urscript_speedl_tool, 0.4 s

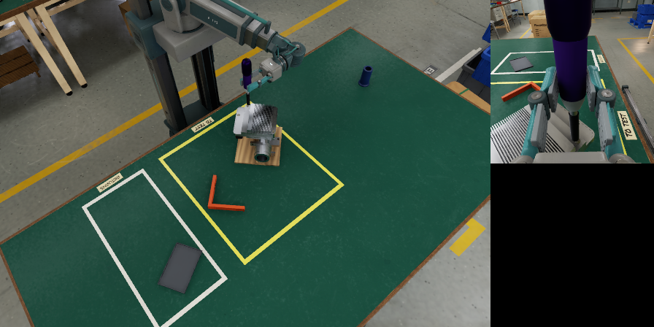R -35 924 937, -78 1 -63, -63 0 78, 28. Base. Camera 1185, -4 84 55, 100 5 0

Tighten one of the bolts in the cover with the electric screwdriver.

speedl(in_tool([-0.016, 0.006, 0.003, 0.00, 0.00, 0.00]), a=5)
rq_move(255)
set_base([0.000, 0.000, 0.000])
